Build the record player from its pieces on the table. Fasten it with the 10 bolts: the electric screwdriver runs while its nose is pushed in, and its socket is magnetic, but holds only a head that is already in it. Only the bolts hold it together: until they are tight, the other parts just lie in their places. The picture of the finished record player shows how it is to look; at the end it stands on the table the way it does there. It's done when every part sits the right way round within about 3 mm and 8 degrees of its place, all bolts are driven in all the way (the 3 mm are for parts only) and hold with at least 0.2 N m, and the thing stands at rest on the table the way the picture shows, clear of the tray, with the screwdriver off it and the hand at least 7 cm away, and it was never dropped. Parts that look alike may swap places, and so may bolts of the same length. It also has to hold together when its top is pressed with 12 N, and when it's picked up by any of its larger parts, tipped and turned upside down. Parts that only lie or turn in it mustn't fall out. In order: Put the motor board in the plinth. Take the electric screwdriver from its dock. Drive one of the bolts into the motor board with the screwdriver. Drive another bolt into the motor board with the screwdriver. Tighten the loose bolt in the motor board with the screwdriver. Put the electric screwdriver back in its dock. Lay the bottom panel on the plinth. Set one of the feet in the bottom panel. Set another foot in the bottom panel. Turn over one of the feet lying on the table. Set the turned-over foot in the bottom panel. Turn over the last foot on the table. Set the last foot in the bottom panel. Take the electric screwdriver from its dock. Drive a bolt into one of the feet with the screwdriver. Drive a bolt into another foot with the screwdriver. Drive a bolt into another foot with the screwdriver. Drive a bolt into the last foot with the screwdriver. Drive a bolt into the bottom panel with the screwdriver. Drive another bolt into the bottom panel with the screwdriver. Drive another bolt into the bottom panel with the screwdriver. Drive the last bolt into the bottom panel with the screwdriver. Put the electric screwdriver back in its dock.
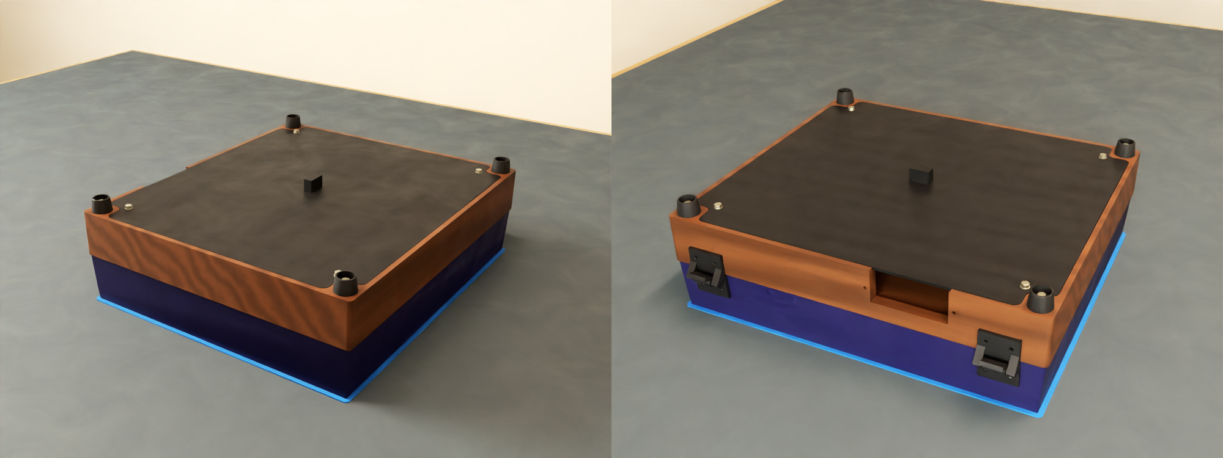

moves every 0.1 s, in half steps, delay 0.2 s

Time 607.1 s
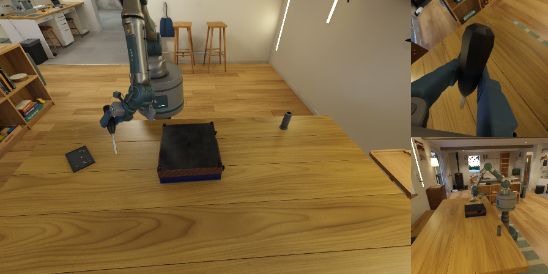C541 R392636422426568505550550571031e433512471

R431492482511464514500
R432492484510464513500
R434490483510464513500
R437490480508464514500
R441492475509464516500
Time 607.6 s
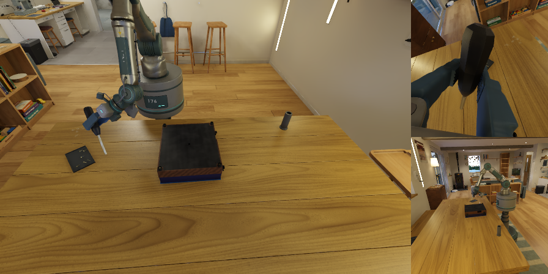C541 R374634417421559486519546587031e425512471

R442494474510464513500
R445496474510464513500
R449496476510464513500
R453500475510464513500
R452500474510464513500
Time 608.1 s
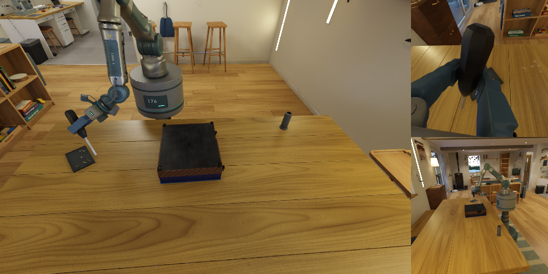C541 R359634410422552466485538591031e415513471

R453500475510464513500
R459500476509466511500
R468498482507472510500
R479498489505480506500
R489496496502488503500
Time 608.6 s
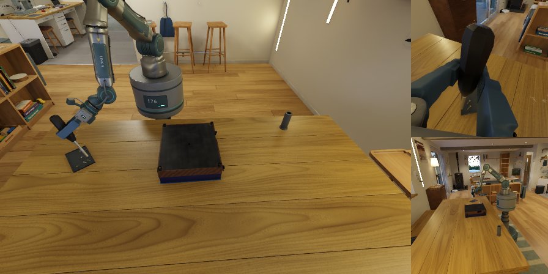C541 R348635403430548448455527585031e403516471

R497496500
hold
hold
hold
hold
hold
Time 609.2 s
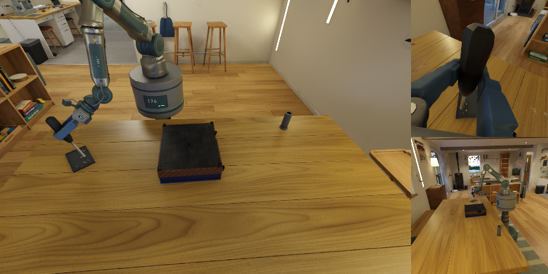C541 R346636402432548445451525583031e401516472

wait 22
R501500504
R500504507500502500500
R500514510
R501522512501502502500
R500524513
R500520510498502501500
R500512507
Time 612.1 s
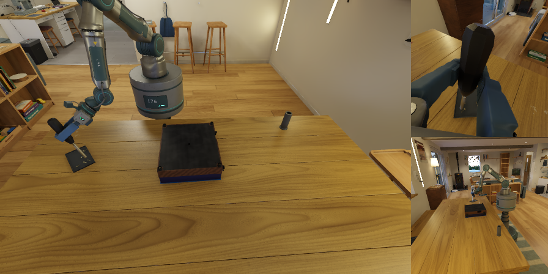C541 R346639404431548446451524584031e400518470

R502504503
hold
hold
hold
hold
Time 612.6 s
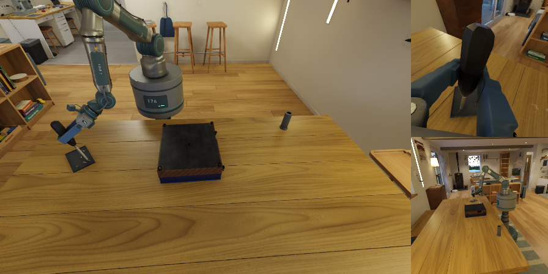C541 R345643405430547446452524584031e400522467

hold
R502498503
hold
R504500505
hold
R504500502
hold
R501500502
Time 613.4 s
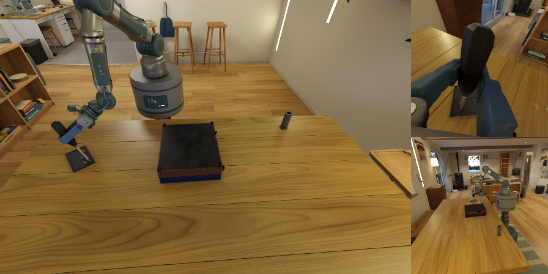C541 R346644405430547446452524584031e400522467

R501498502
R501500502
R502496503
R502494503
hold
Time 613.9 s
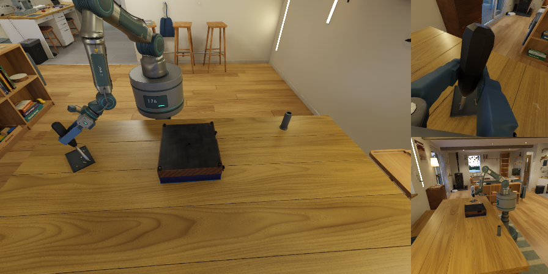C541 R346644405430548446452525584031e399523467

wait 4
R501496502
R501498502
R499500506500504500500
R496500508500508500500
R493498513501514502500
R486498518501522502500
R484498522501528502500
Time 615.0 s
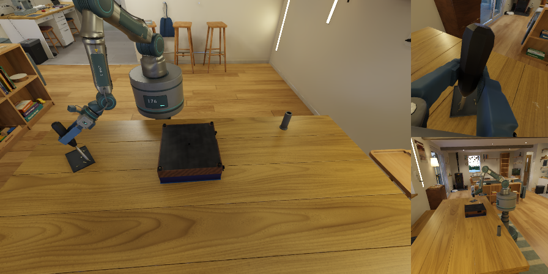C541 R345644406429548448454525585031e400523466

R484498525500532503500
R488496524500532503500
R491498522501532502500
R495496519501532502500
R496498518501532502500
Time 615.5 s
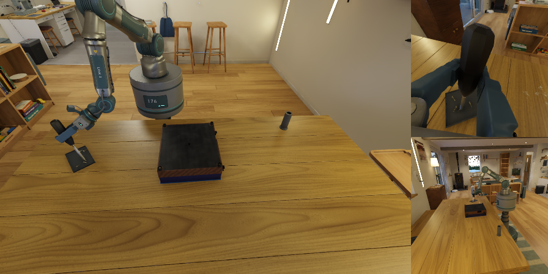C541 R341644411418548469479525594031e403525464

R500496513501532504500
R501496512501532502500
R503496508502532503500
R508496504502532503500
R512494499504532505500
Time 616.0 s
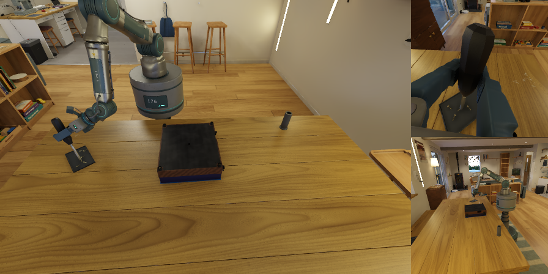C541 R340644414413549494506524597031e407529460

R515494493506530505500
R516492488510528507500
R519492483513528507500
R519494478513528507500
R519494475513528507500
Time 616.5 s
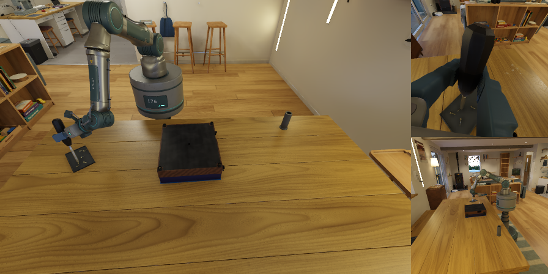C541 R344643413413545520532520593031e410539454

R521494474513528507500
R519494473514528505500
R517494472512524503500
R511496474510520503500
R504496479507512502500
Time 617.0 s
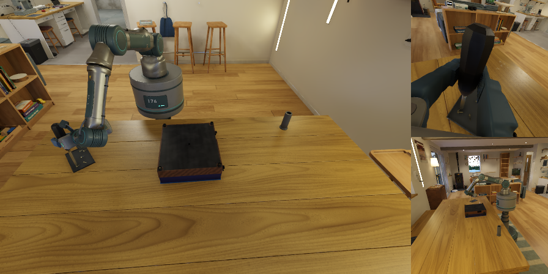C541 R349642406420538547554511583031e411558447

R498498484502506503500
R496496488
R497496490
R500496493501498502500
R502498493
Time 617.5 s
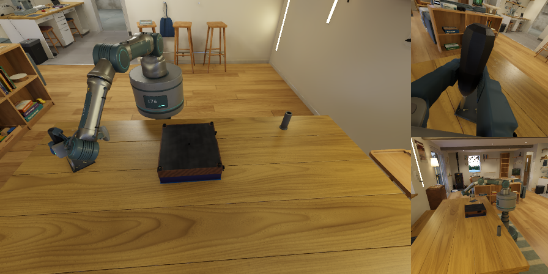C541 R350641401425536555561507579031e410569445

R502496493
hold
hold
R498496501
hold
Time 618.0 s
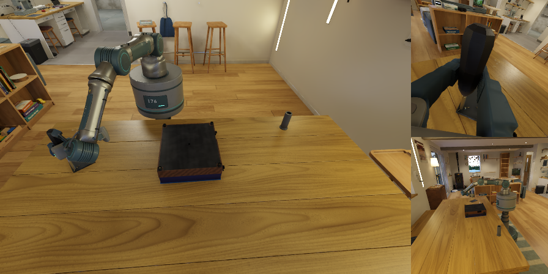C541 R351641399424535555561506579031e411570445

hold
hold
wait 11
R498494504
R498494507
R496494508
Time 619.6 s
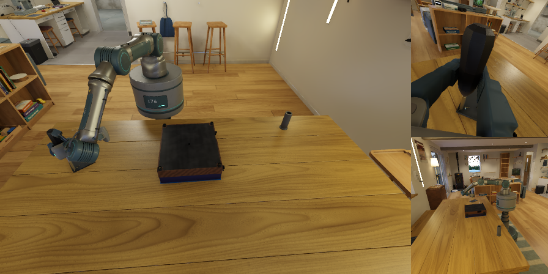C541 R351641399424535555561507579031e411570445

R493496508
hold
R494496502
R494496499
R498496497
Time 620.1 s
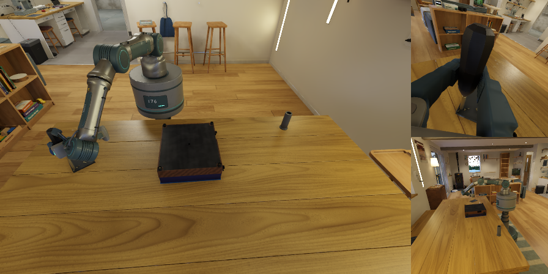C541 R350641400424536555560507579031e411568445

R503496498
R503496498
R503498498
hold
hold
